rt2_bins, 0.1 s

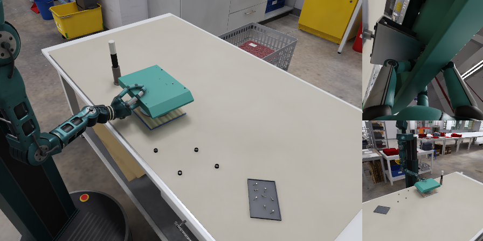R 211 430 133, 47 79 39, -20 -33 92, 3, tips 0 -9 144, 10 6 153, -9 5 152. Base. Camera 717 -390 813, -28 69 -67, 93 38 1

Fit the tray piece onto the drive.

0 127 128 128 128 128 126 236 128 128 128 127 127 128 128 128 128 128 128 128
